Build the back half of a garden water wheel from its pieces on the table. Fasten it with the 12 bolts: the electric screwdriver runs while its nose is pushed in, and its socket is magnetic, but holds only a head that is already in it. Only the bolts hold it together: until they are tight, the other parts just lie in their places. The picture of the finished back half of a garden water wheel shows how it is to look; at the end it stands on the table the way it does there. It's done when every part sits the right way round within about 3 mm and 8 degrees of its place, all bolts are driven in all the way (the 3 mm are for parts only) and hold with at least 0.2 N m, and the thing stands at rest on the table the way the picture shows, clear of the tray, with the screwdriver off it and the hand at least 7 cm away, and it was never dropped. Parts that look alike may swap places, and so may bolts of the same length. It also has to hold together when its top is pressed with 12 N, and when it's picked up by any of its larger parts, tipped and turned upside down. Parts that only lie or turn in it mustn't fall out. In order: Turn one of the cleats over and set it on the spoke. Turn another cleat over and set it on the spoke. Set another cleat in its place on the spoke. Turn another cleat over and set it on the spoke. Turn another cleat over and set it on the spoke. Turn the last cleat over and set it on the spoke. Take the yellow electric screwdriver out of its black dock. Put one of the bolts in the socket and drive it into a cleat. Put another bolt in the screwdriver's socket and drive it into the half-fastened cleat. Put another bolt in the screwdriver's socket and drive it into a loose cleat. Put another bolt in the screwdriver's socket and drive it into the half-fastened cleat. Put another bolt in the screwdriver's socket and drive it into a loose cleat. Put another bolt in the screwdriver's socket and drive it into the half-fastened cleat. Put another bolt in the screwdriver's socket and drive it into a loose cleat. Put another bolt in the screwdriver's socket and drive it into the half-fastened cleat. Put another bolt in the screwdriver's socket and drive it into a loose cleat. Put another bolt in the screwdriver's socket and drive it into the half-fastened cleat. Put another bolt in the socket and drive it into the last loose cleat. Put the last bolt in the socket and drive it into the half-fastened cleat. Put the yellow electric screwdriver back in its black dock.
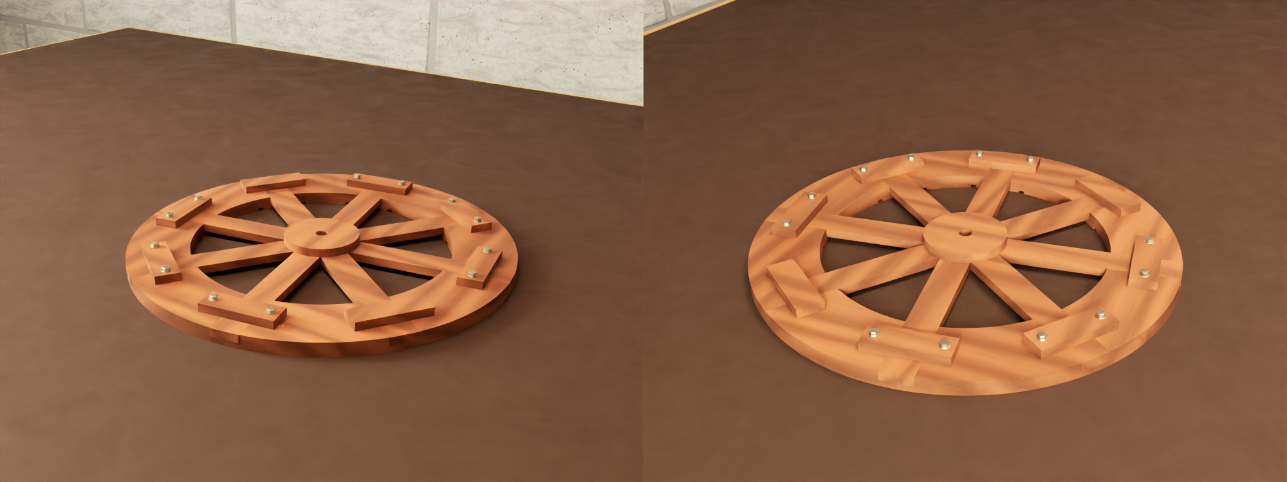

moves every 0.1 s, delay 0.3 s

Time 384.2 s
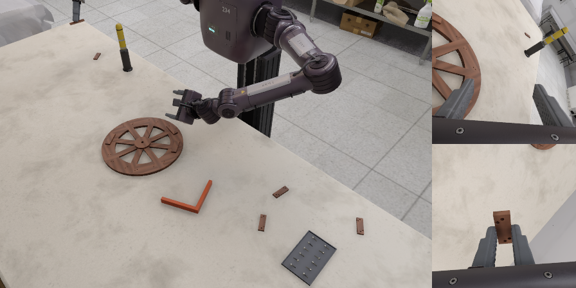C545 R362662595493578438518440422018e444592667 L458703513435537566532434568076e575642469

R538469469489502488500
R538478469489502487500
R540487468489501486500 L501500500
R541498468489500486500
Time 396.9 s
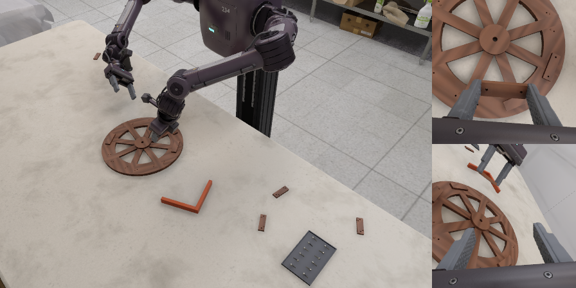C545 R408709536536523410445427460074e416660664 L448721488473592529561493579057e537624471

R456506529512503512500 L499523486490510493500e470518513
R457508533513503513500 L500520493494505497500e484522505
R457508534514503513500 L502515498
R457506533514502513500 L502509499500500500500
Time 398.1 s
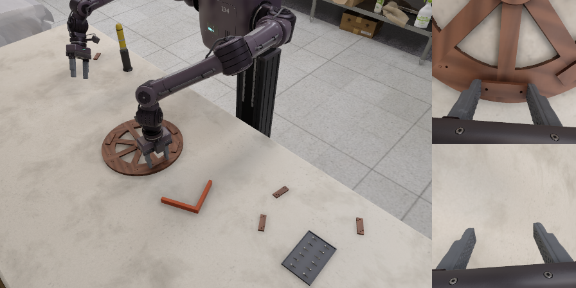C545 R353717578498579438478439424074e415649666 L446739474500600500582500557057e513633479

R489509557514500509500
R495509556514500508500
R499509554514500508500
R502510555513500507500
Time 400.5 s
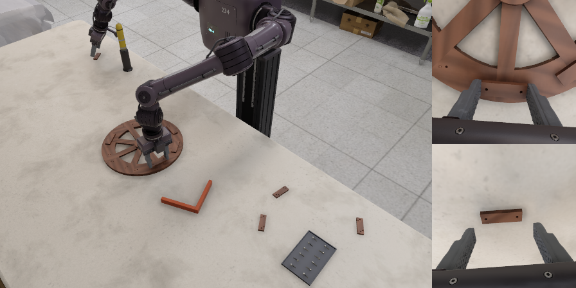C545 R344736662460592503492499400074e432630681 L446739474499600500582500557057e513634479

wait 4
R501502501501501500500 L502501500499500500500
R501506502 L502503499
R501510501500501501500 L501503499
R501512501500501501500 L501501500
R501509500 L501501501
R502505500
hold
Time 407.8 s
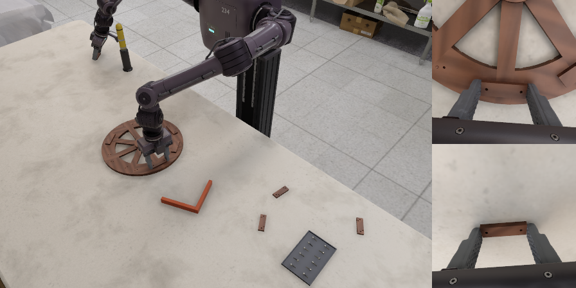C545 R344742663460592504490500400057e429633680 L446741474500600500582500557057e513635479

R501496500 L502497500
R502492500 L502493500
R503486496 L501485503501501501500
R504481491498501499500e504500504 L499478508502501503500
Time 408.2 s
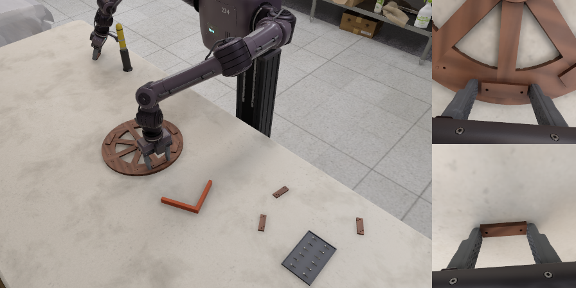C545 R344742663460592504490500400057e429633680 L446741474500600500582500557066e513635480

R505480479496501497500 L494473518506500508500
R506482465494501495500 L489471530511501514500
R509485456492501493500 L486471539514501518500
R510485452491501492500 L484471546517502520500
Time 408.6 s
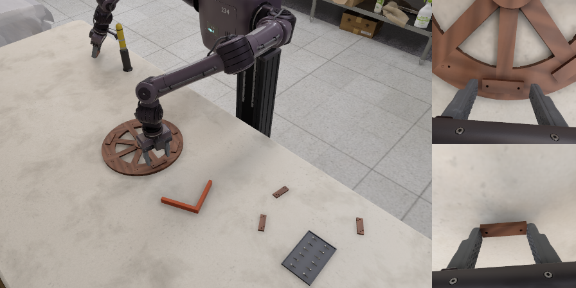C545 R345736660461592502489498401057e432631682 L445733477496600502582502557066e517630477

R512487450491501492500 L483473549518502522500
R514489448490501491500 L482473550518502523500e531518488
R516488446490501491500 L482477550518502524500
R517486445491502491500 L482481550518502524500
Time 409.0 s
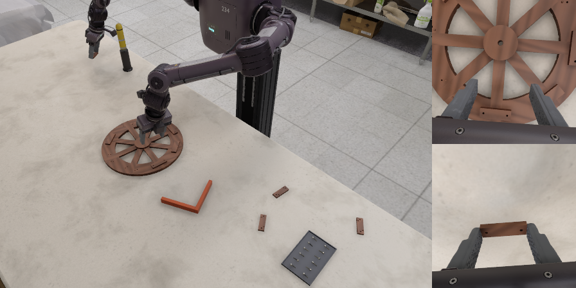C545 R348730643469595493488489401057e430633681 L439723492474594521582510556066e529631472

R519487446491502491500 L483486548518501523500e513532497
R521489447491501491500e485514486 L484489544517501521500
R524491448491501490500 L488492534513501517500
R526491448491501490500 L493496523508500511500
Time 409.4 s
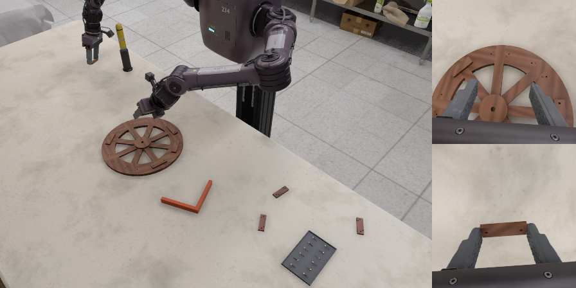C545 R355725620482596480483477404057e425639677 L431713514445571544578524558066e541641467

R528490449490501490500 L497497512504500506500
R530491451491501490500 L501499505502500503500
R532493453491501490500
R534494454491501489500
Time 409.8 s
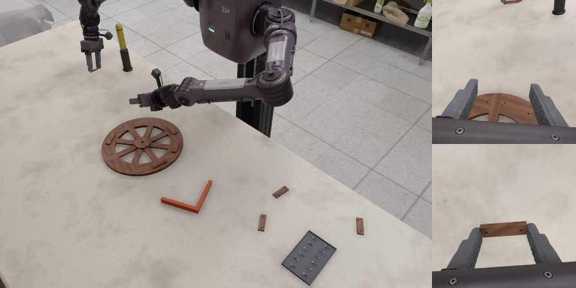C545 R364721596495594467477467408057e419644671 L425709529431547555572530563066e543653468

R537495455492501489500
R538497455492501490500
R540499457492501489500
R541500461492501489500
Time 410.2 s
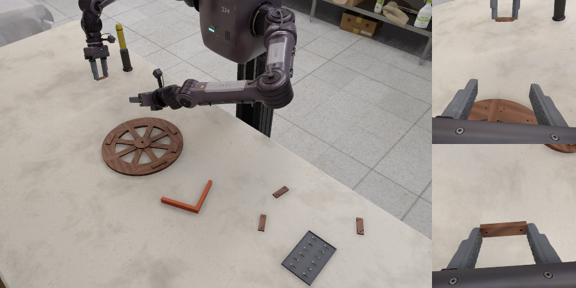C545 R380718573511588454468459414057e414650665 L425709530430544556571531563066e543654468

R541501462492501490500
R542501460493500489500e493514484
R541501462493500490500
R538500466494500491500
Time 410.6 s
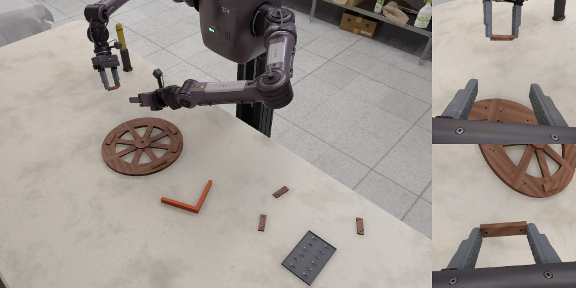C545 R397718554524579444460455420057e412655660 L425709530430544556571531563066e543654468

R531500476495500493500
R520499486496501495500
R510499493
hold
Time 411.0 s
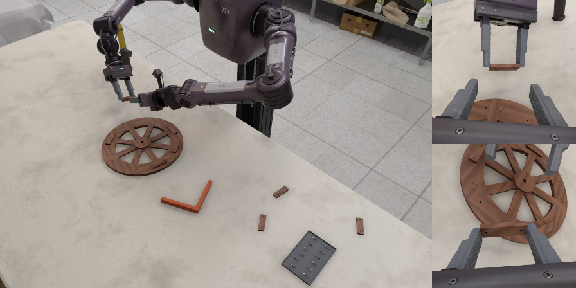C545 R414719538535569437453454424057e410661654 L425709530430544556571531563066e543654468

hold
hold
hold
hold
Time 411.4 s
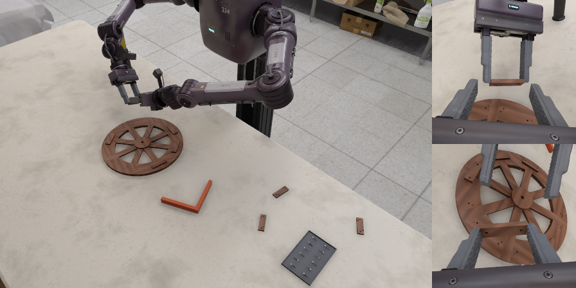C545 R417719536537566435451454426057e410662654 L425709530430544556571531563066e543654468

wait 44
R501499499500499501500 L502499499500500499469
R500499494501498504500 L507499496500498498500e503495499
R497500487501496510500 L514499491501496496500
R495500476502493518500 L525501484502493493500
R493500466504490524500 L535501477502490490500
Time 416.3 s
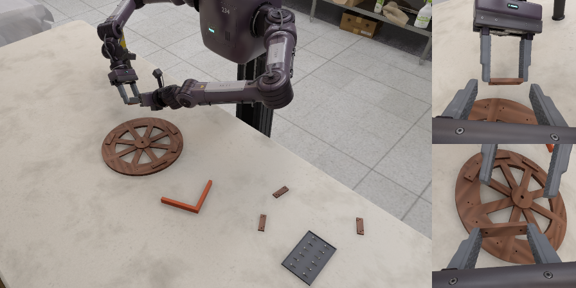C545 R417719535536567436453453425057e409662652 L426709529430546555571530564066e544653468

R490500459505488528500 L542501471502489488500
R489503457507486530500 L545501469502488487500e542486502
R488507456509485531500 L547500469503487487500
R487509456510484530500 L548500469503486487500
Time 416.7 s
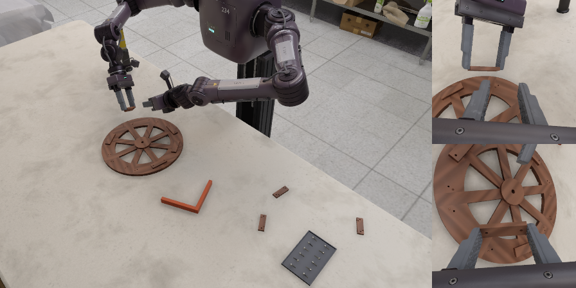C545 R413719521521580443482446418057e404665634 L440710519430554547564518574035e559650467

R488513457512483528500 L549502469502486487500
R488515457513483527500 L548503468502486488500
R488517458514483526500 L548505469502485489500
R489517462514484523500 L547506470502485489500
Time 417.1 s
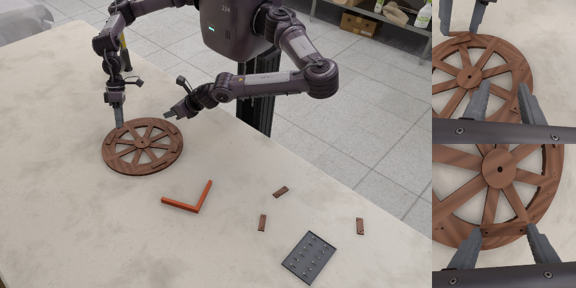C545 R407724501495591458525461411057e405660604 L460710505433565535549504587035e580645471

R490517471512488518500 L545508470501485489500
R491517481509492513500 L544509470501485490500e530502521
R494517490505495507500 L545510470501484490500
R497514497501498503500 L546509470501483491500e528504525
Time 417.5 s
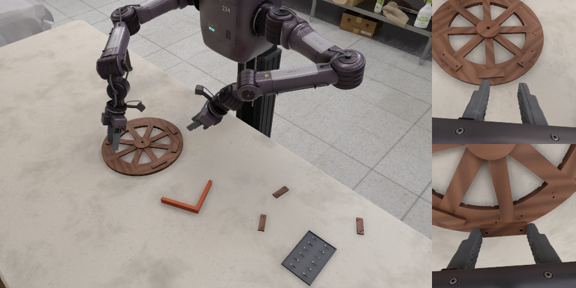C545 R403732484472592474554492416057e417655576 L481713491438575522528495596035e598644480

R499509501500499501500 L547510470500483492500
R499505502 L548512470500484492500e522504525
R500501501e504498497 L546511469500484493500
L544511469500483493500e514502520
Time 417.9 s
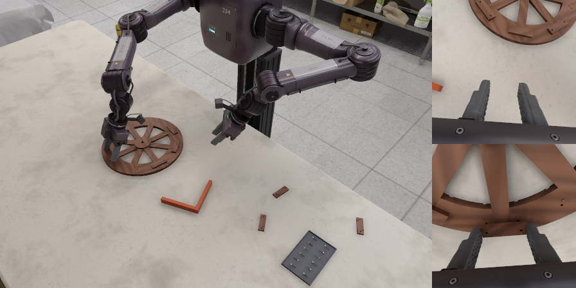C545 R401738481467592477558500418057e422657570 L499717479443582510505491599035e608645489

Re503498497 L544511469499482494500
L544512469499482494500e511506518
Re503497498 L542510470499483495500
R500501503 L542513470498483495500e506504512
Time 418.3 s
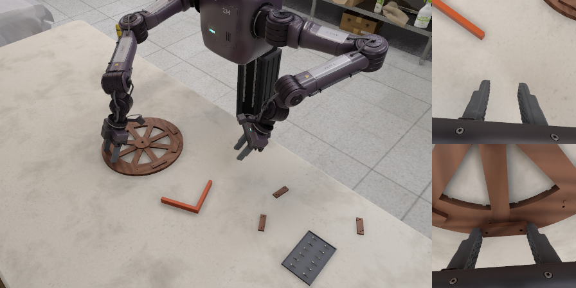C545 R401739481467592477558500419057e422658570 L519723465451587497479492597035e617644500

Re503497497 L543514470497483496500
L542516472498484496500e504505509
Re503497497 L534514477498487497500
L524514485499490498500e500505500
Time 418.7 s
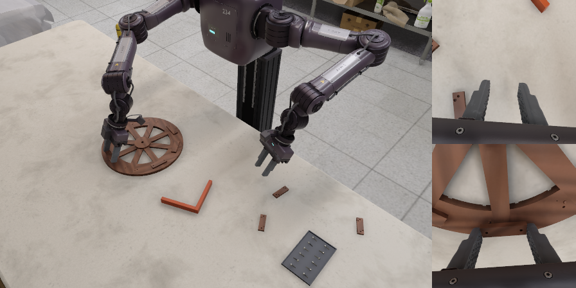C545 R401739482467592477558500419057e422658570 L541729450462590482451497587035e622644509

Re504497497 L513510492499494499500
L506507498e499504497
hold
hold
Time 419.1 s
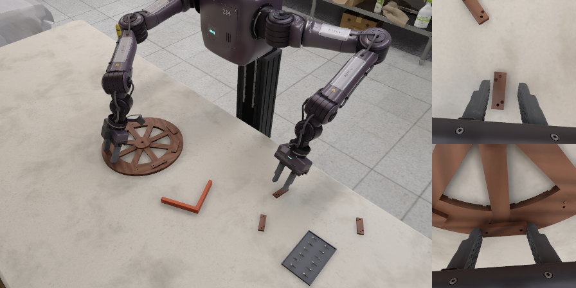C545 R401739482467592477558500419057e422658570 L552736442468591475438500579035e623644510

L500498501
hold
hold
hold
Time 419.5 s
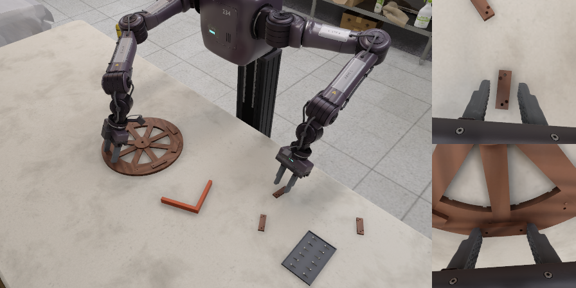C545 R401738481467592477558500419057e422658570 L553736442468591474438500578035e623645511

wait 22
L499501501
R500501501 L498504501500501500500
R500502501 L499508501
R500502502 L500511501500501500500
R500501502 L501511502
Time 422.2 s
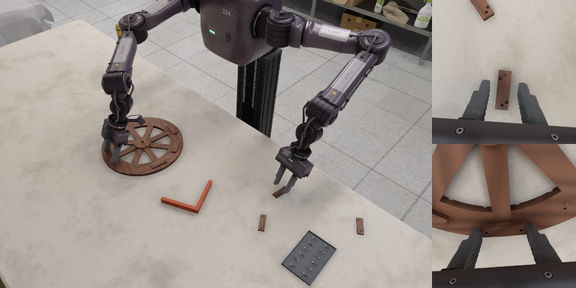C545 R401739481467592477558500419057e422658570 L552737442468591475438500579035e622645510

R500501502 L500507502
L500504501
hold
hold
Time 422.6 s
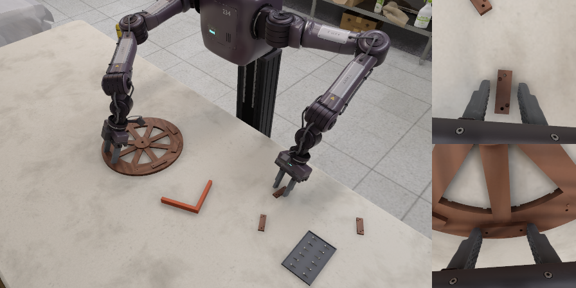C545 R401740481467592477558500419057e422659570 L552742442468591475439500579035e622645508

R501499501
hold
R501500502
L501499501499500500464
hold
L500499502
hold
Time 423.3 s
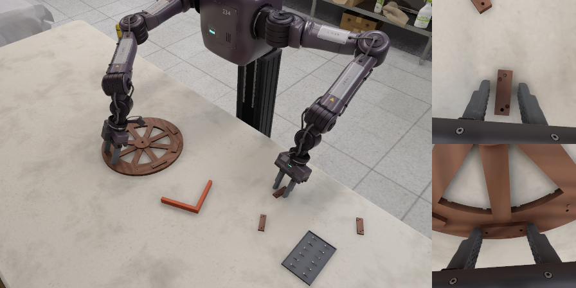C545 R401740481467591477558500419057e422659570 L552742442468591475439500579035e621645508

hold
hold
hold
hold
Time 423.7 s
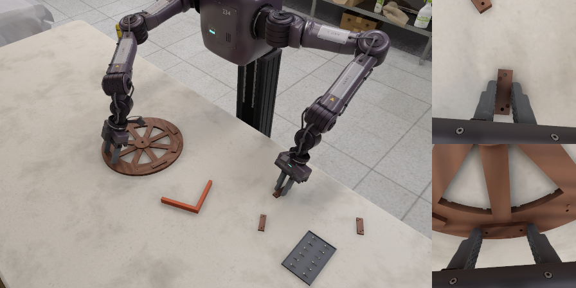C545 R401740481467591477558500419057e422659570 L552742442468591475439501579018e622645508

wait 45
R501500502500500499514
R501500502500500499509
hold
hold
R499499501 L500498501
R499496501 L500496501
R499492502 L499492502500501500500
R502486504499498500500 L496486504501504500500
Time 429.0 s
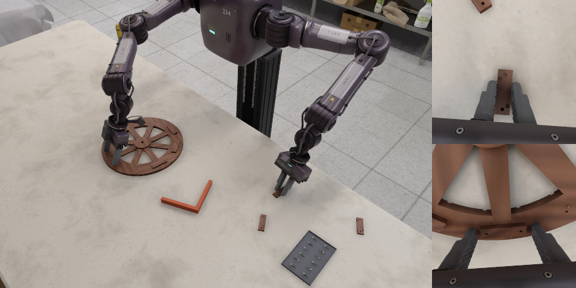C545 R401740481468592477558500419066e422659570 L552742442468591475439501579018e622645508

R504480506498495499509 L491481508501508500500
R508477508495490497500 L481479514501516501500
R513477512492484495500 L472480520501524503500
R518479518490478493500 L465481527501531504500e493503486
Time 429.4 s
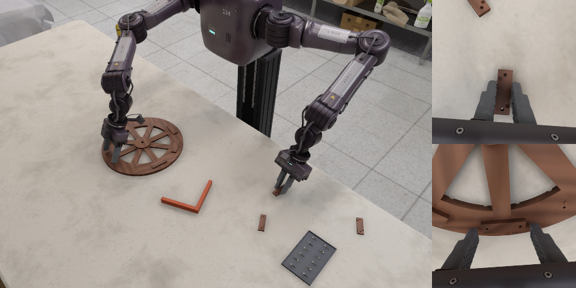C545 R401736482468592475560499420066e419657573 L551738443466591477443500582018e622645509

R522480522488475492500 L462481531502535504500
R525481524486473493500 L461480531502537505500
R525482523485473494500 L462483532501537506500e483502474
R524482521483474495500 L462482530500535510500
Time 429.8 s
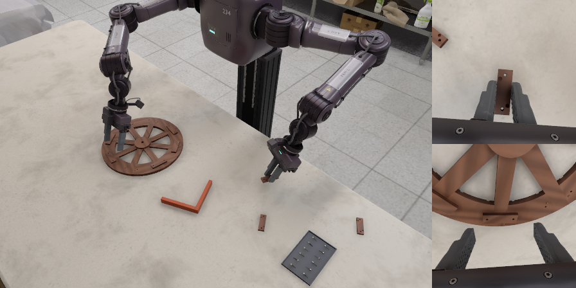C545 R408726488485589458578485440075e406654594 L538730452457590493479497598018e620645504

R524483521482475496500 L462482531500534513500
R523483521481476497500 L463484532500534515500
R524485523479476497500 L464486532499533516500
R523487523478477498500 L464487530499532518500
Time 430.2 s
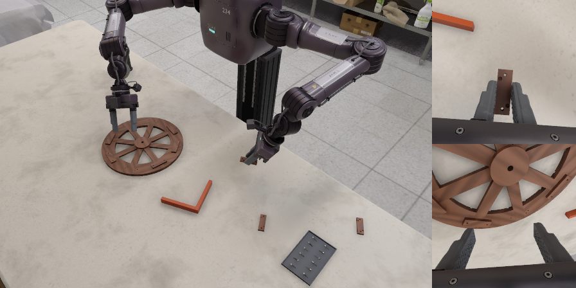C545 R417719496509579440592470474075e402657612 L523723464451585517527496596018e615645497

R523488524477479499500 L464488529499531519500
R523489524475481499500 L465489529498529522500
R522489526474482498500 L466489530498527525500
R522491527474483499500 L465490531498525526500
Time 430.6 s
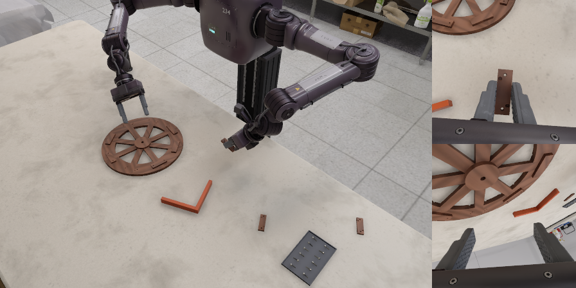C545 R427713505535558426592466517075e402660632 L506717477447573543570510570018e606645487

R522493526473485499500 L463491531499524527500
R520495524475487499500 L463491530499523529500
R517497522478489499500 L464492529499522530500
R512497516483492499500 L464492528499519531500
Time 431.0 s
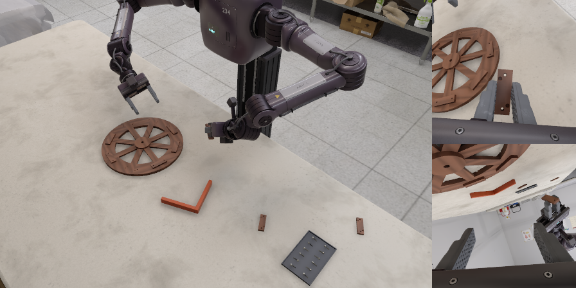C545 R437708516557529423582478552075e406663644 L491712490447556564585540535018e595647478

R507498510490496499500 L464493527500516532500
R504499506495498500500 L465494527501514534500
L466495527501513534500
L468495526501511532500
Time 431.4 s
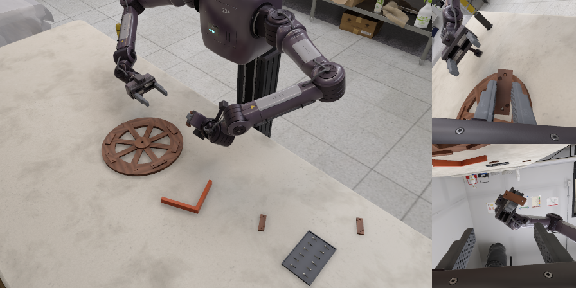C545 R444706525570502428572499570075e408667647 L472708504452530582561579506018e575654470

R501499500 L472495523501510528500
L481497517501507520500
L489498511501504512500
L495499505501501506500
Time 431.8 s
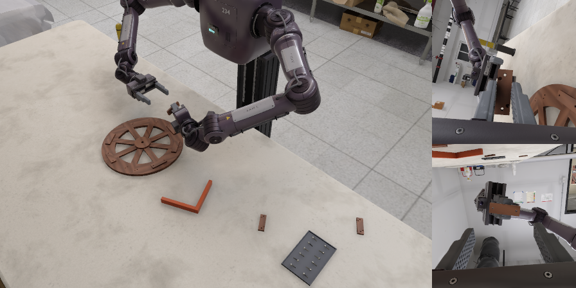C545 R445706526570500429571501570075e408667647 L457706516461507592516599500018e557662469

L500499502
hold
L501499500
hold
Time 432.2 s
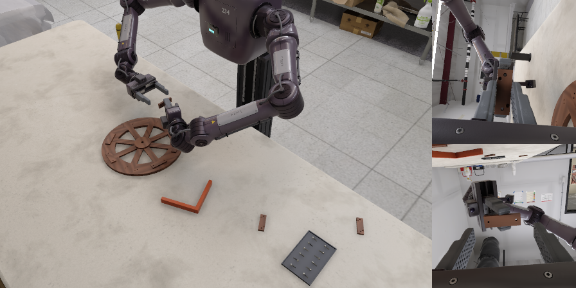C545 R445706526570500429571501570075e408667647 L453706520465499594500600500018e552665469

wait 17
R502499500
R505500496
R509500490
R514499485501500500500
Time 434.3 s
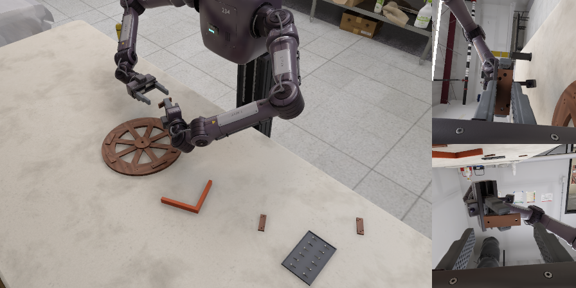C545 R445706526570500429571501570075e408667647 L453706519465500594500600500018e553665469

R516497484
R513498488
R508499493
hold
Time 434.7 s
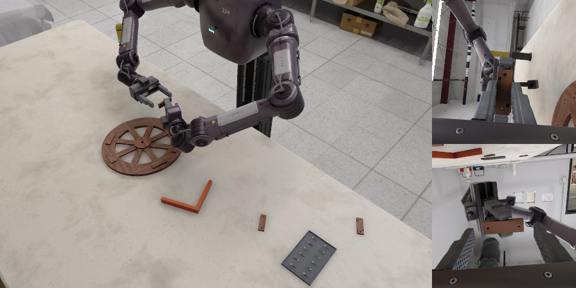C545 R449706521570500429571500570075e408669644 L453706519465500594500600500018e553665469

hold
R500500501500500500460
R501500500500500500460
R501500500500500500460
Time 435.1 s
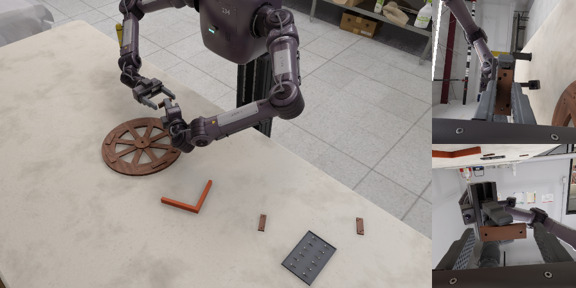C545 R452706518570501429571500570075e408670641 L453706519465500594500600500018e553665469

hold
hold
R501499501500500500460
R501499501500500500490
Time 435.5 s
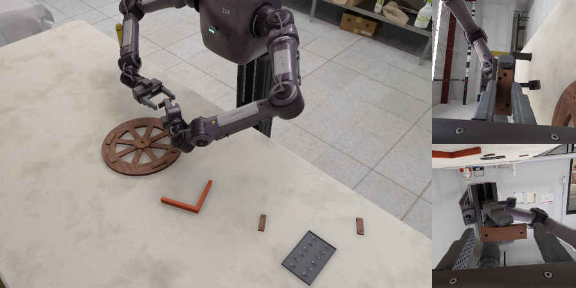C545 R452706518570500429571500570065e408670641 L453706519465500594500600500018e553665469

R501499501500500500490
R501499501500500500490
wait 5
L501500500499500500500
hold
hold
hold
hold
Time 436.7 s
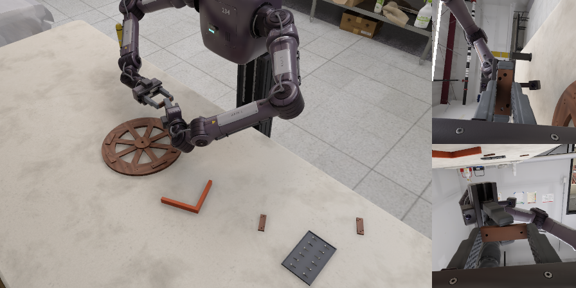C545 R452706518570500429571500570057e408670641 L453706520465500594500600500018e552665469

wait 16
L501499501500500500514
L501499501500500500513
hold
L500500500
hold
L501499501
hold
R499500503 L502499497
